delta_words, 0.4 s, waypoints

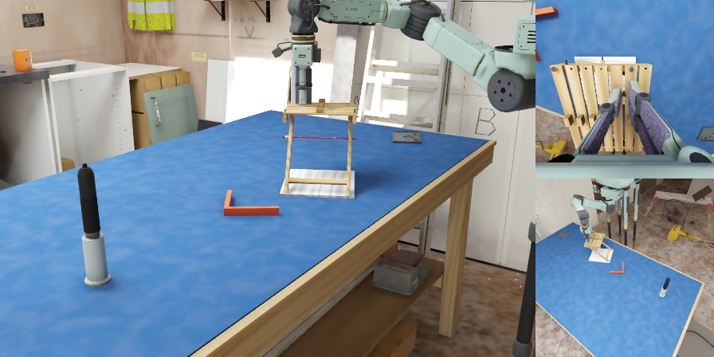R 94 307 1615, 0 100 -1, 14 1 99, 12. Base. Camera 529, 0 32 95, 100 1 0

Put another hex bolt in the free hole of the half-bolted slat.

R left 1 up 4 near 1 ccw 2 close 1 B500500500
